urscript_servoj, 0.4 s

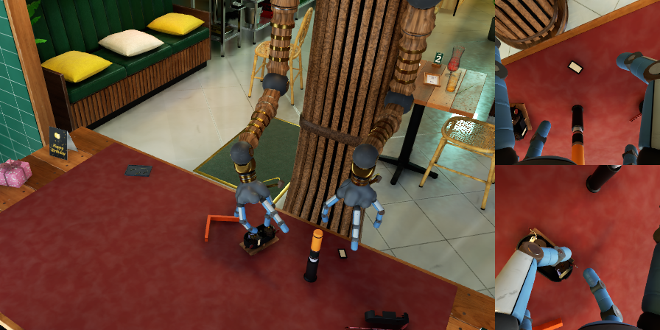R joints 13 0 -25 85 22 -72 27, 557 -34 134, 14 40 -90, 94 -34 -1, 36, tips 0 -28 179, 146 0 158, 0 28 178, -146 0 158. L joints 2 -17 -1 111 0 -93 -67, 405 248 182, 0 0 -100, -41 91 0, 160, tips 0 92 179, 144 0 160, 0 -88 179, -146 0 157. Torso joints 703. Base. Camera 1633 504 1267, -71 -40 -58, -51 86 4
servoj([0.2279, -0.0072, -0.4368, 1.4787, 0.3868, -1.2551, 0.4764]) # right
rq_move(208) # right
set_thumb([0.000, -0.028, 0.179]) # right
set_index([0.146, 0.000, 0.158]) # right
set_middle([0.000, 0.028, 0.178]) # right
set_ring([-0.146, 0.000, 0.158]) # right
servoj([0.0428, -0.2999, -0.0174, 1.9338, -0.0076, -1.6310, -1.1774]) # left
rq_move(47) # left
set_thumb([0.000, 0.092, 0.179]) # left
set_index([0.144, 0.000, 0.160]) # left
set_middle([0.000, -0.088, 0.179]) # left
set_ring([-0.146, 0.000, 0.157]) # left
set_torso([0.703])
set_base([0.000, 0.000, 0.0000])

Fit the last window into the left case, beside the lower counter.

servoj([0.2278, -0.0071, -0.4369, 1.4785, 0.3866, -1.2548, 0.4772]) # right
servoj([0.0468, -0.3021, -0.0226, 1.8914, -0.0087, -1.5836, -1.1447]) # left
rq_move(85) # left
set_thumb([0.000, 0.080, 0.179]) # left
set_index([0.146, 0.000, 0.158]) # left
set_middle([0.000, -0.068, 0.179]) # left
set_ring([-0.147, 0.000, 0.157]) # left
set_base([0.000, 0.000, -0.0003])
